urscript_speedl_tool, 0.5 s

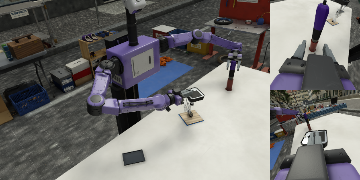R 252 717 1025, 89 6 46, 46 4 -89, 6. L 653 796 1407, -38 41 -83, -91 0 41, 60. Base. Camera 1700, -5 55 83, 100 9 0

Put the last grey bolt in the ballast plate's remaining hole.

speedl(in_tool([-0.004, -0.002, 0.000, 0.00, 0.00, 0.00]), a=5) # right
rq_move(255) # right
speedl(in_tool([0.000, 0.000, 0.000, 0.00, 0.00, 0.00]), a=5) # left
rq_move(91) # left
set_base([0.000, 0.000, 0.000])
